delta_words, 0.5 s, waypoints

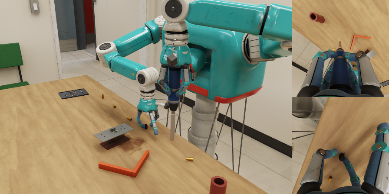R 10 536 985, 0 100 0, -94 0 -35, 21, tips 0 -18 123, 96 0 108, 0 17 123, -96 0 108. L 77 255 663, 0 100 0, -83 0 -55, 23, tips 0 17 121, 18 0 122, 0 -20 122, -19 0 122. Base. Camera 1315, 0 38 92, 100 -1 0

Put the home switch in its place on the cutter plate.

R right 7 up 4 away 3 open 1t500500500i501500500m500501500r500500500 L up 1 close 15t499473480i462502468m500539468r539502467 B500500500
